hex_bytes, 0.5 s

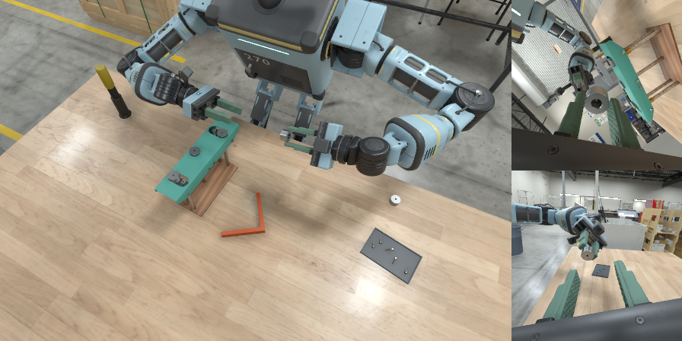R -76 612 575, 89 2 -46, -44 -30 -85, 46. L 79 638 517, -87 20 46, -21 69 -69, 30. Base. Camera 901, -2 84 54, 100 2 0

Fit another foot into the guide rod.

8057E889180080080094C63C70EBFD983670807DDA800800800
